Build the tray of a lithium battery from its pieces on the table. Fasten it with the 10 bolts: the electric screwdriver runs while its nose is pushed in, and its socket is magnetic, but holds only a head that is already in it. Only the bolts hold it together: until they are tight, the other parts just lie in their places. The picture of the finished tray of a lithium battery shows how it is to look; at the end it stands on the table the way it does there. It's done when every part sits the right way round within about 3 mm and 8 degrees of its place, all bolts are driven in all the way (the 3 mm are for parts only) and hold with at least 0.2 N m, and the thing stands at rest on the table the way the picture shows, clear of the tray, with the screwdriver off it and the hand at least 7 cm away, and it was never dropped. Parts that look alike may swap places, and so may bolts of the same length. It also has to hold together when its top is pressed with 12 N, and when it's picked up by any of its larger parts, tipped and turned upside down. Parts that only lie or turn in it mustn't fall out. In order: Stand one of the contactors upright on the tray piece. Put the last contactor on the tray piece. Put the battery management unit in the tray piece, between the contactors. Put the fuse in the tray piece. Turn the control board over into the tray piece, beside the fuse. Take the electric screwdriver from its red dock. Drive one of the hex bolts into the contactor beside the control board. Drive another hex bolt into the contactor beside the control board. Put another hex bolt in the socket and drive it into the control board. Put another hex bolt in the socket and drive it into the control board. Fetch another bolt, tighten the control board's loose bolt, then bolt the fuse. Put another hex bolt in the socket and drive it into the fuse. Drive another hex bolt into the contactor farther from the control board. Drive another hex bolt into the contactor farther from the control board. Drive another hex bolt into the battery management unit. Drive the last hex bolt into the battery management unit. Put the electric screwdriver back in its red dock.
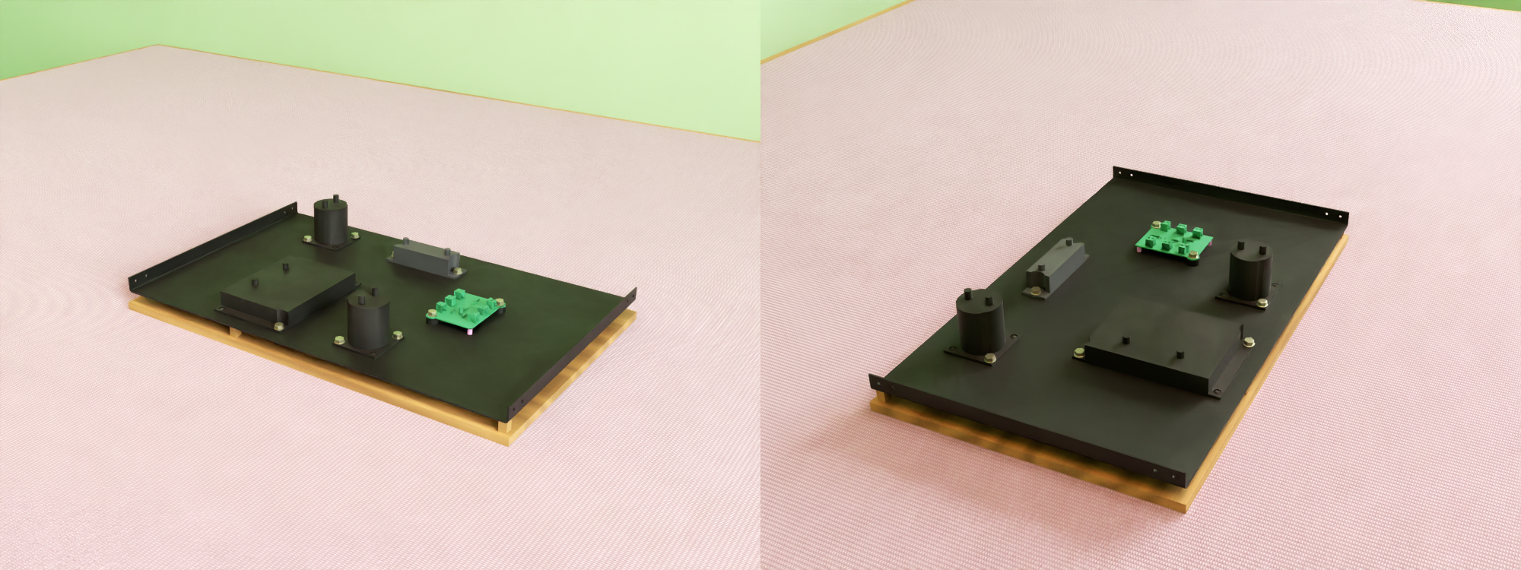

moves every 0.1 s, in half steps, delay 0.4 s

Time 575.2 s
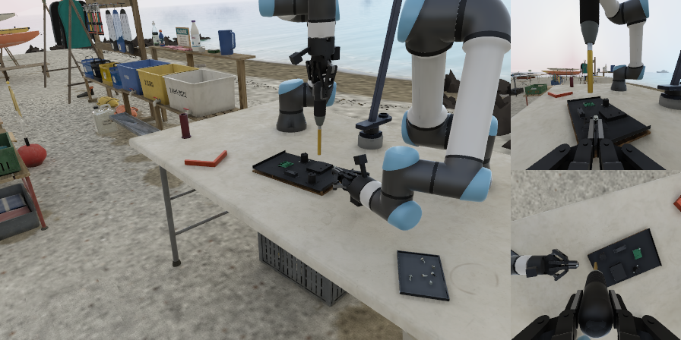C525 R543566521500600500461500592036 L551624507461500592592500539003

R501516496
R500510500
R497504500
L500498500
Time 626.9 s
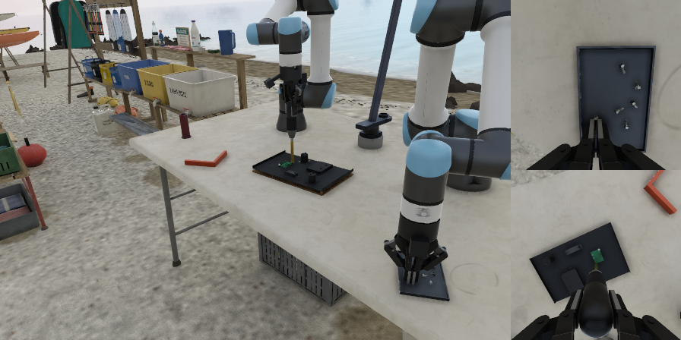C525 R523593570500600500461500592036 L573644410500600501596500471002

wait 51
L500502500
R499500504 L500504500
hold
hold
R500498500 L500500500
R500498497 L500496500500500500490
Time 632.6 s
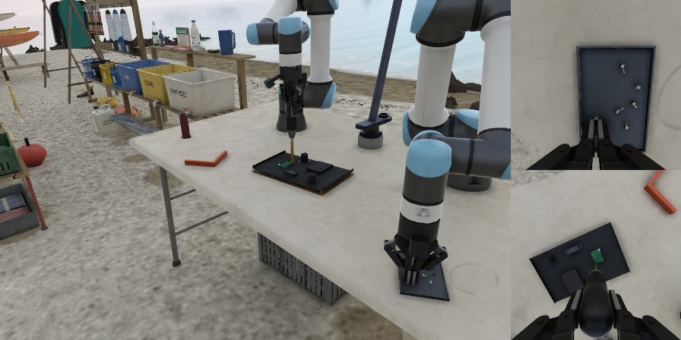C525 R523593570500600500461500592036 L573644410500600501596500471002

L500488500
L500480500
L500474500
L500474500
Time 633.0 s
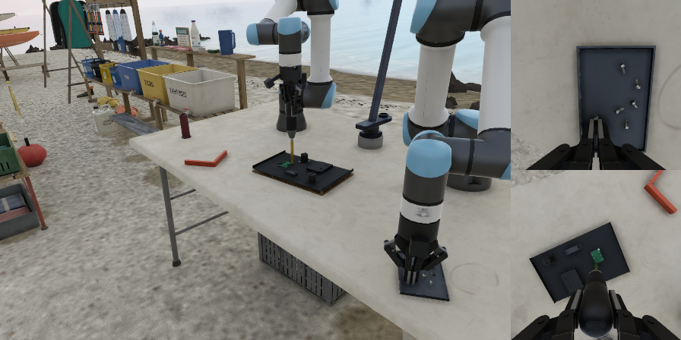C525 R523593570500600500461500592036 L573644410500600501596500471002

L500478500
L500484500
L500490500
hold
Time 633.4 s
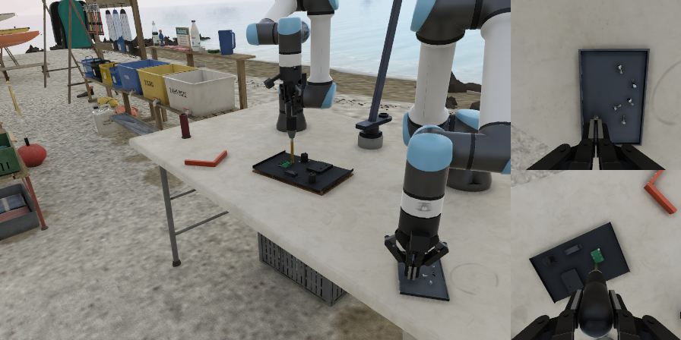C525 R523593570500600500461500592036 L573639410500600501596500471002

hold
hold
hold
hold
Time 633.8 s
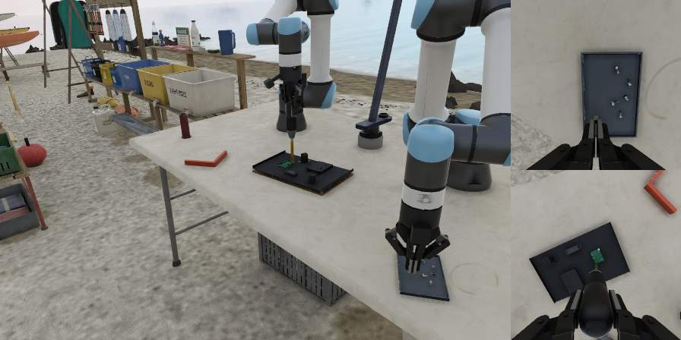C525 R523593570500600500461500592036 L573636410500600501596500471002

hold
hold
hold
hold
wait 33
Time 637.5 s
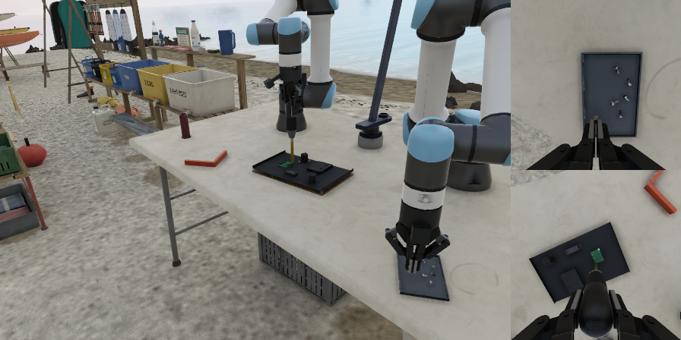C525 R523593570500600500461500592036 L573636410500600501596500471002

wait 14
L497494508503498502500
R500502500 L495482524509494504500
R500504500 L490478547520490507500
R502508501 L484486575534486511500
R502510501 L478492593543482512500
L474492603548480513500
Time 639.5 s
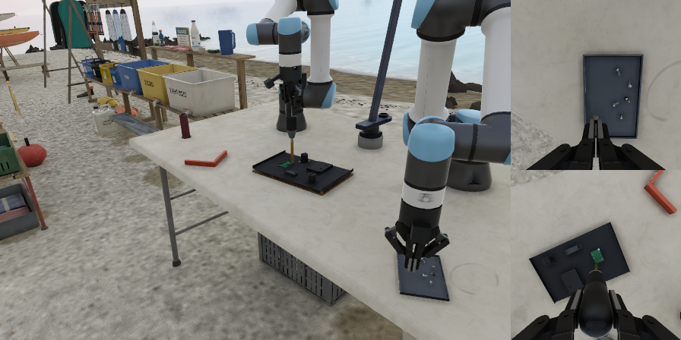C525 R523593570500600500461500592036 L572634412498600504596503473002

R500508500 L473492607549480514500
L476492607550480513500
L480490604553482509500
R501508498 L479488602554484508500
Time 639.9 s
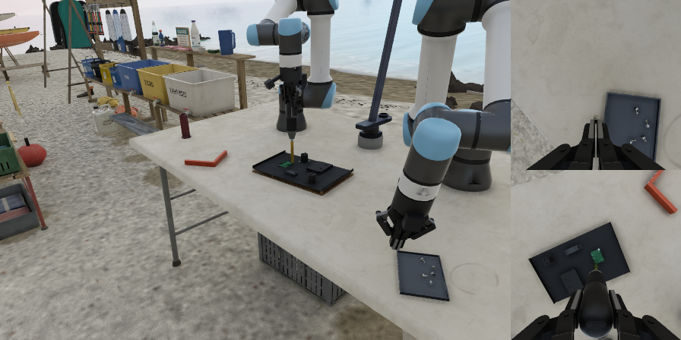C525 R523593570500600500461500592036 L569632428490596526598515485002

L478486601552484507500
L478484601554484505500
L479484602554486505500
R500508500 L478486601555488503500
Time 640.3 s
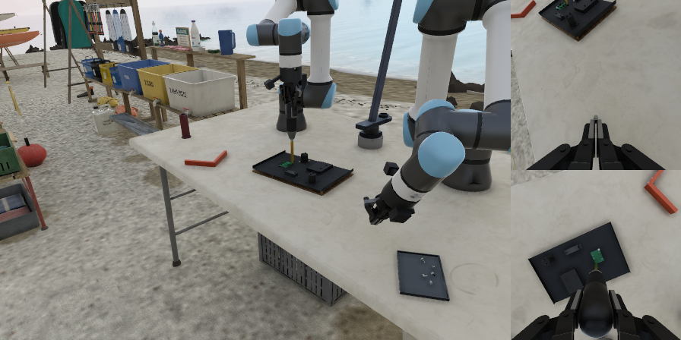C525 R523594570500600500461500592036 L564630451477579556597524507002

L478488601555490503500
R500508500 L478492601556492502500
L479492602554494501500
R500508500 L483492600553496499500
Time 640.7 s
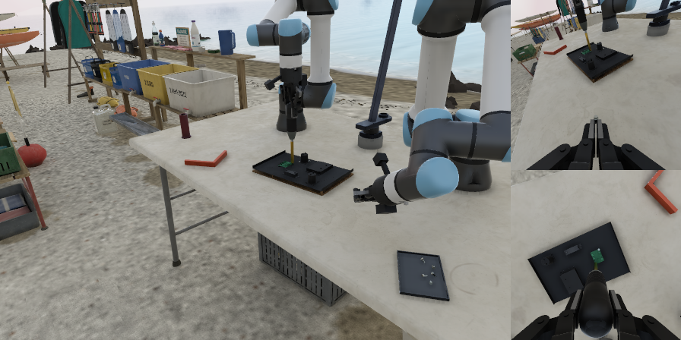C525 R523594569500600501461499592036 L559627473467552579594520526002

L485492584544496501500
R500508500 L487494558532498501500
L492496531517500500508
L496498512507500500500
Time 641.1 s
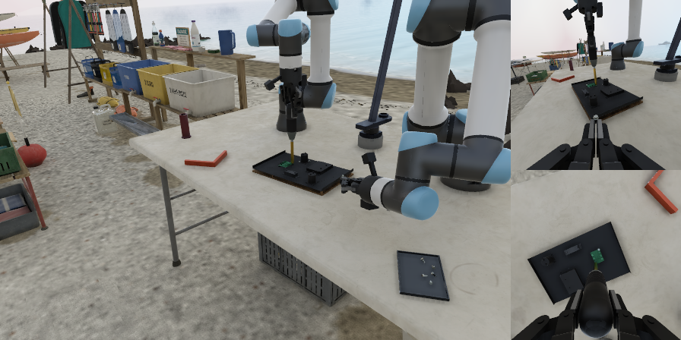C525 R523594569500600501461499592036 L554625495462518591593508537002

hold
hold
hold
hold
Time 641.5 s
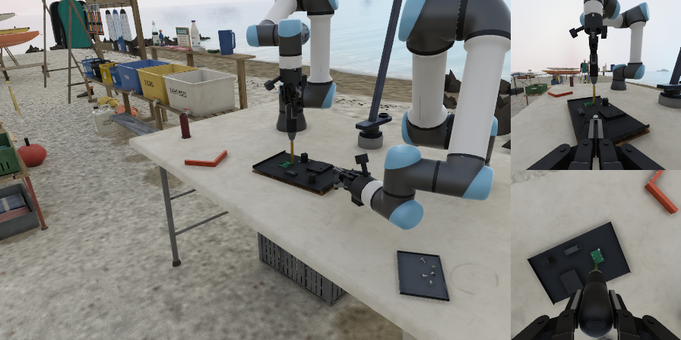C525 R523594569500600501461499592036 L552624506461500592592500539002

hold
hold
hold
hold
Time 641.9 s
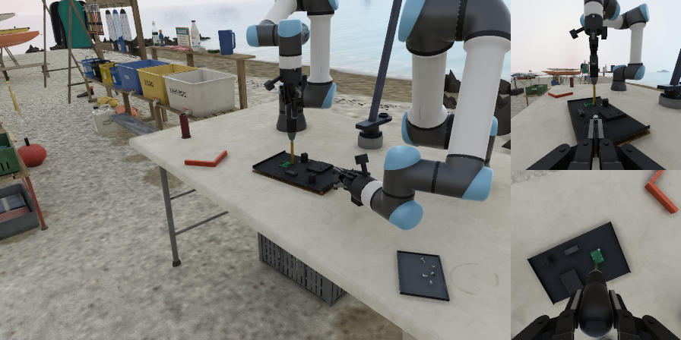C525 R523594569500600501461499592036 L552624506461500592592501539003

hold
hold
hold
R500506500
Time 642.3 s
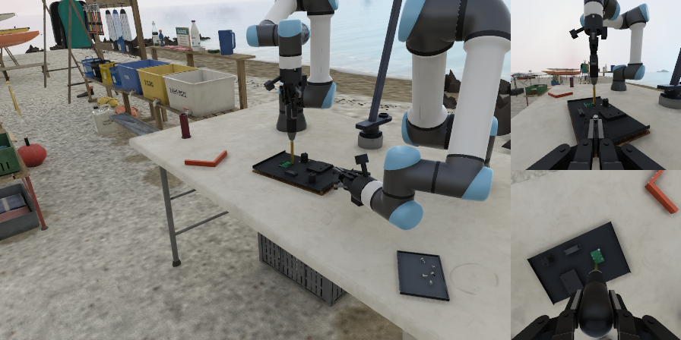C525 R523594569500600501461499592036 L552624506461500592592501539003

hold
hold
hold
hold
